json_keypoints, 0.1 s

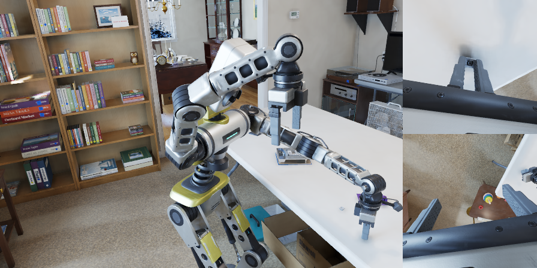R 442 -231 1277, 0 1 -100, -1 100 1, 110. L 596 126 780, 0 0 -100, 12 -99 0, 17. Base. Camera 755 -923 1580, -61 70 -37, 77 63 -8
{"right": {"points": [441.8, -231.3, 1397.1, 442.6, -295.6, 1276.8, 441.7, -165.6, 1277.5]}, "left": {"points": [595.8, 126.4, 900.2, 597.9, 108.2, 780.2, 593.6, 144.7, 780.2]}, "base": [0.0, 0.0, 0.000]}

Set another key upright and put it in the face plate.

{"left": {"points": [595.7, 126.5, 904.2, 597.6, 110.2, 784.2, 593.8, 142.7, 784.2]}}
